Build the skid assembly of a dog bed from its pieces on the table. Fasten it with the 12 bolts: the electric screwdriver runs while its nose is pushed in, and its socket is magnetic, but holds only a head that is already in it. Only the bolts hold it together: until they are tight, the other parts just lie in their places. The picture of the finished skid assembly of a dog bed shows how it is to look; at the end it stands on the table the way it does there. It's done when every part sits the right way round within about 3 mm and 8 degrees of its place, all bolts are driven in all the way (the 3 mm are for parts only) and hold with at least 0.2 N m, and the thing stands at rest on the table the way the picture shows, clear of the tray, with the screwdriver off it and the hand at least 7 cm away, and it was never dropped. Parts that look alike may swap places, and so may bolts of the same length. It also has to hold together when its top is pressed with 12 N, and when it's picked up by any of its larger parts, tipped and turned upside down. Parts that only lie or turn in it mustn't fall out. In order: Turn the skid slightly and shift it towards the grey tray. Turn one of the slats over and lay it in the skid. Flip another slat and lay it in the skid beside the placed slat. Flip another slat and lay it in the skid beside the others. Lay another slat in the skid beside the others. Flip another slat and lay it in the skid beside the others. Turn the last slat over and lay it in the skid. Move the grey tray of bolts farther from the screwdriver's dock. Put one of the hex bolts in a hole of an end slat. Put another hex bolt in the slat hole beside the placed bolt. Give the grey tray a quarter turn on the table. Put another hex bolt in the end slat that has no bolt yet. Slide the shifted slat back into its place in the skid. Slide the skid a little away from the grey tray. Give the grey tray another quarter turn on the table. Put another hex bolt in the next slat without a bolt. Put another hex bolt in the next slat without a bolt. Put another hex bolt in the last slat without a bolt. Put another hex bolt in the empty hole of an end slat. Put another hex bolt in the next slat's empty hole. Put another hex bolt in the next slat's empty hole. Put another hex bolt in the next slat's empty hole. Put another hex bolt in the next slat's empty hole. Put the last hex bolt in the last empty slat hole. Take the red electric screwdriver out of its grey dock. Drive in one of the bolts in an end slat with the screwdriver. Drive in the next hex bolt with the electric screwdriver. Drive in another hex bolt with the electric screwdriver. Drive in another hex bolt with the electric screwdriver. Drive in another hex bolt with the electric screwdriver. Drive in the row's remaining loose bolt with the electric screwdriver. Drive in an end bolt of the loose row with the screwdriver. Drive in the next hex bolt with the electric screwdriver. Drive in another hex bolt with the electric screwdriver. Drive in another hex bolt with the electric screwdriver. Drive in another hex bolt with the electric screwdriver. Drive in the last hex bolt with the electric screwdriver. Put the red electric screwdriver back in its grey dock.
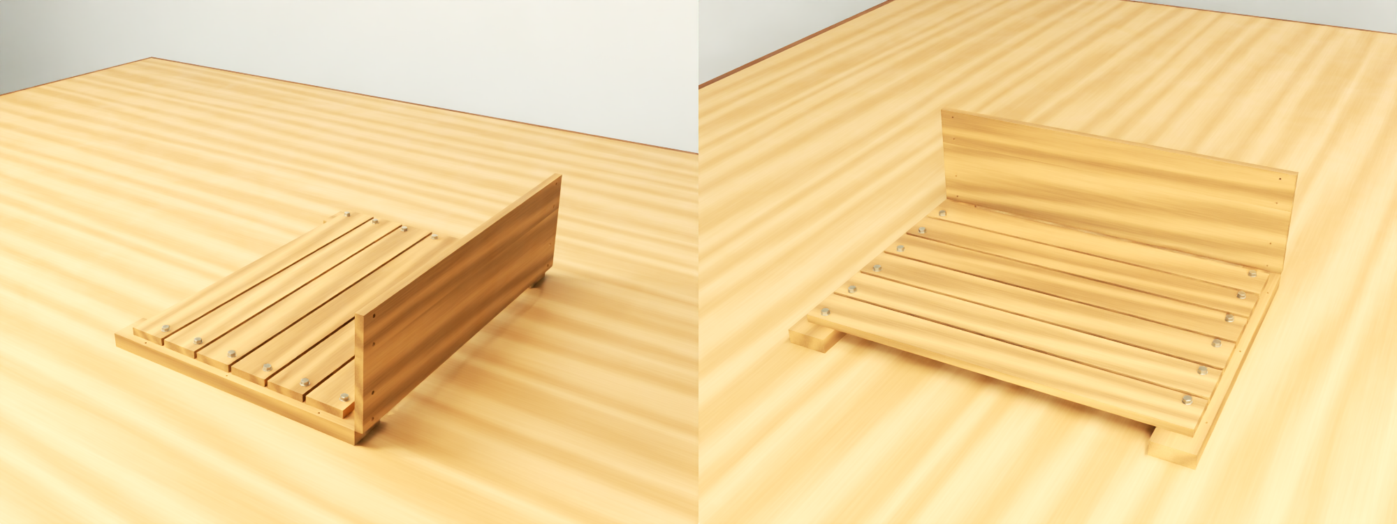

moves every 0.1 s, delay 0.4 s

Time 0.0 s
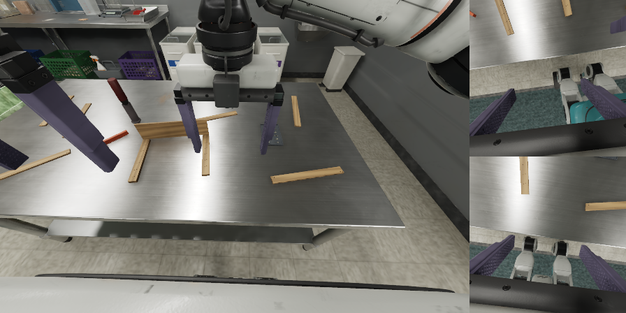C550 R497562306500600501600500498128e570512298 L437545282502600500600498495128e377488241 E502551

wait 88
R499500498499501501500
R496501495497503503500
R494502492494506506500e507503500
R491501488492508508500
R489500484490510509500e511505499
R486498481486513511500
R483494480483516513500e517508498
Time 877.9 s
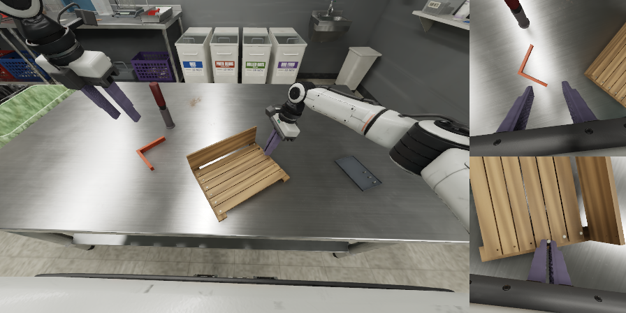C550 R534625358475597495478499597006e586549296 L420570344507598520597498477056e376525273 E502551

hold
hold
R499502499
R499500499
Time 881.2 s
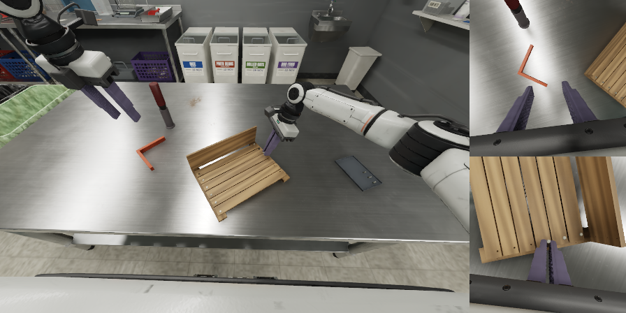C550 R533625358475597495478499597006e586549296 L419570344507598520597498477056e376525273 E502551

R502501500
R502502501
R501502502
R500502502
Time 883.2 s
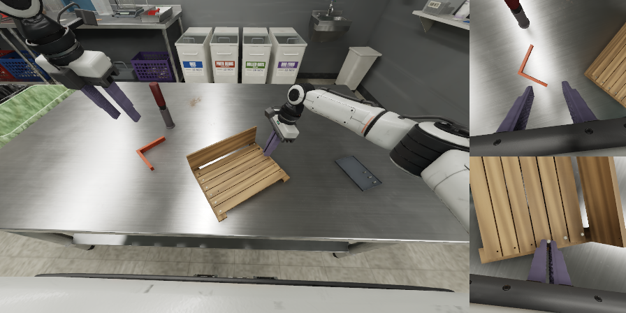C550 R534626357475597495478499597012e586550295 L420570344507598520597498477056e376525273 E502551

R500497500
R500494500
R506489498501500497500
R514484496502500492500
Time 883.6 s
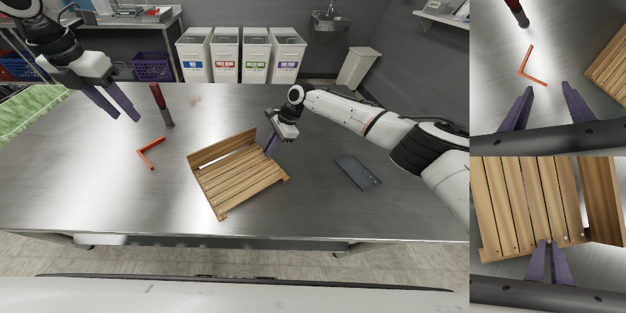C550 R534626357475597495478499597011e586550295 L420570344507598520597498477056e376525273 E502551

R526483493503499486500
R537486490504499481500e513479497
R546491487505499477500
R551494485506498475500
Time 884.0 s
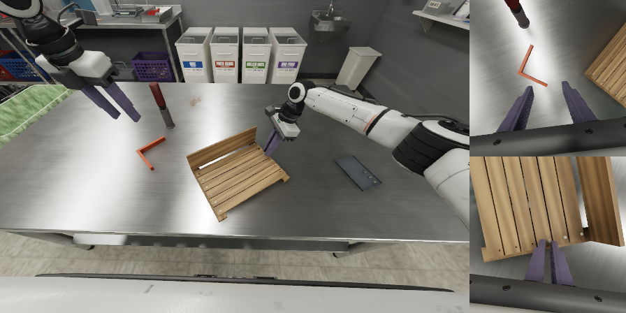C550 R536622357478598496478499597011e589547295 L420570344507598520597498477056e376525273 E502551

R554498484506498474500
R555498484506499475500e514489494
R554498484506499476500
R553499484505499476500
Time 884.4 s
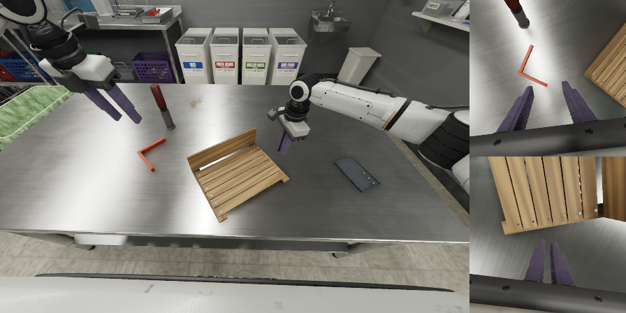C550 R553619352509600504476499597011e596541293 L420573344507598520597498477056e376526273 E502551

R552500485505499476500
R552503484506499476500
R551505484507499476500
R550506485506499476500e503508497
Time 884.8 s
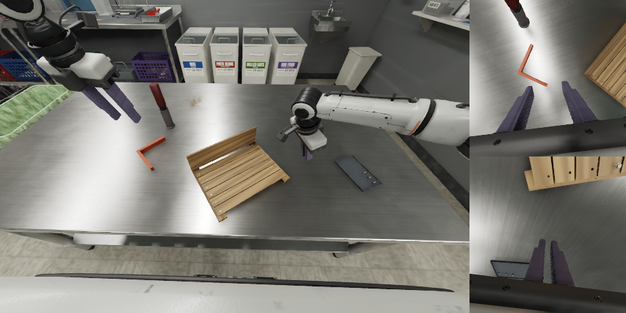C550 R577615345544589514473498596011e603536289 L419571344507598520597498477056e376525273 E502551

R544509487506499479500
R538512488505499482500
R528513491504500487500
R517511495502500492500
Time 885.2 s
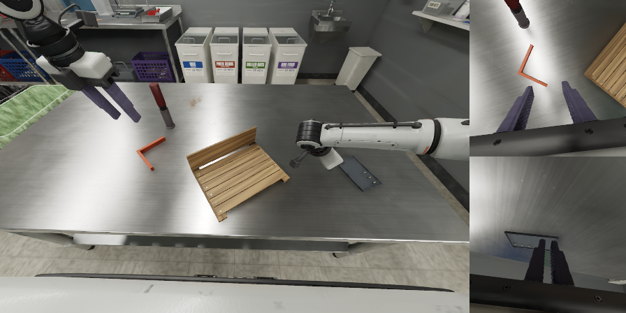C550 R600617338573565523471499596011e606539286 L420571344507598520597498477056e376525273 E502551

R508506497
R502502499500500499500
R500501499
hold
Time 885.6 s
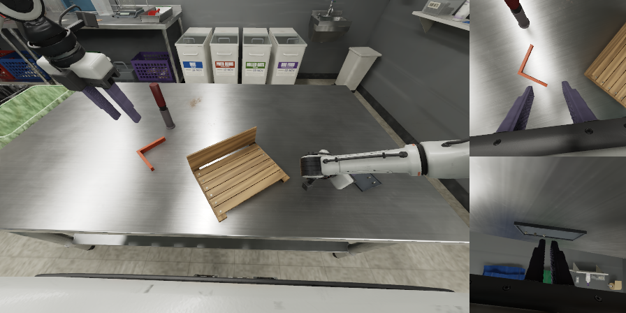C550 R615622333585544527470500595011e606545286 L419571344507598520597498477056e376526273 E502551

hold
hold
hold
hold
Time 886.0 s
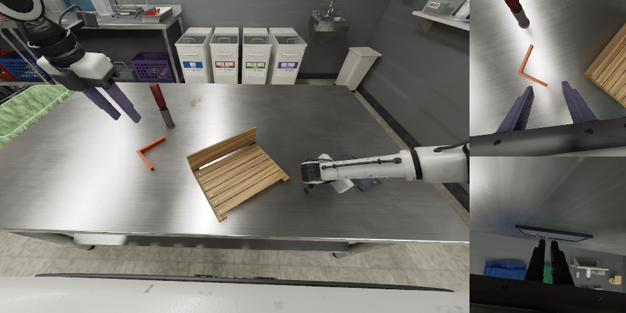C550 R616623333586542527470500595011e606546286 L419571344507598520597498477056e376526273 E502551

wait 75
R501500500
R506500502
R512501504
R520502506
R525502507
R525503507
R522504506
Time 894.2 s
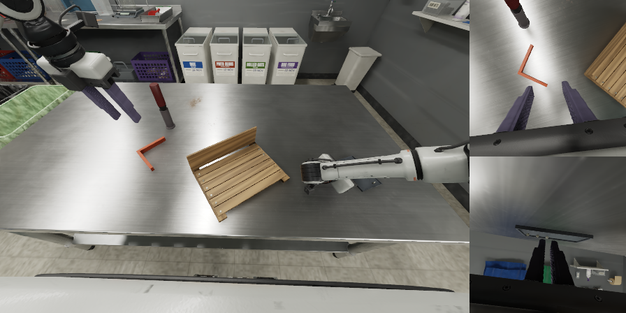C550 R618623333586542527470500595011e607546285 L420571344507598520597498477056e376526273 E502551

R514506504
R506507502e503508496
R502506501
R501504500
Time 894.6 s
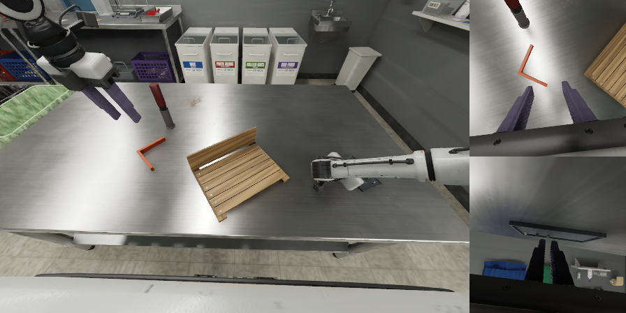C550 R628624336587542527470500595011e611545282 L420571344507598520597498477056e376526273 E502551

hold
hold
R500501500500500500489
hold
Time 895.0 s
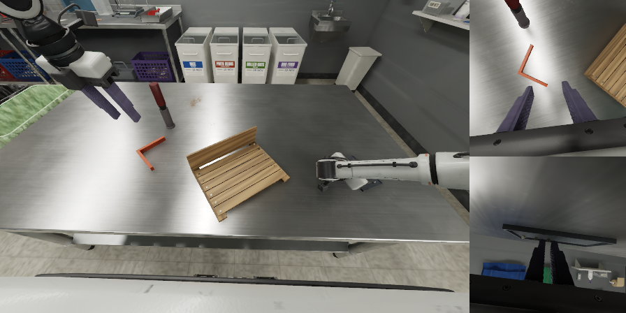C550 R631626337586542527470500595011e611547281 L419570344507598520597498477056e376525273 E502551

hold
hold
hold
hold
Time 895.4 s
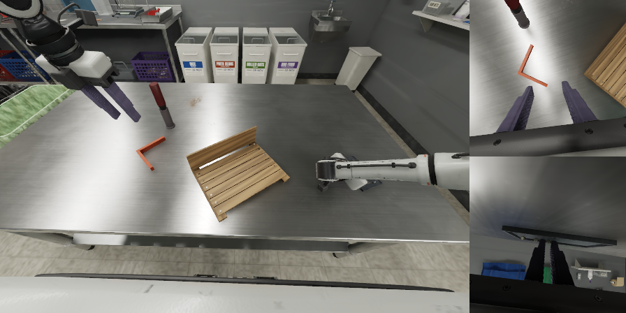C550 R631626337587542527470500595006e611547281 L420570344507598520597498477056e376525273 E502551

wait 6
R499499500
R499496500500500501500
R495490501499500503500
R487484502498500507500
R478482504497501512500
R469484505495502517500
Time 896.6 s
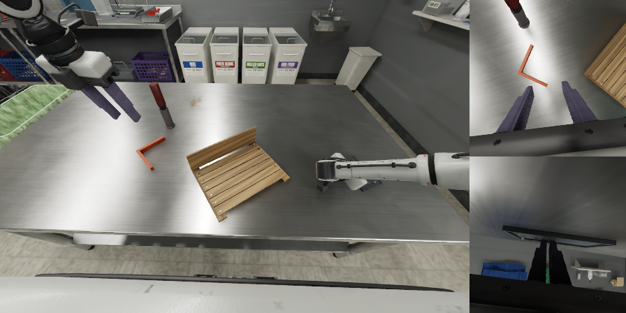C550 R631625337586543527470500595006e611546281 L419570344507598520597498477056e376525273 E502551

R460486506494501519500
R455489507493501520500
R451492507493501521500e494488506
R450493508494502521500 Le500498500
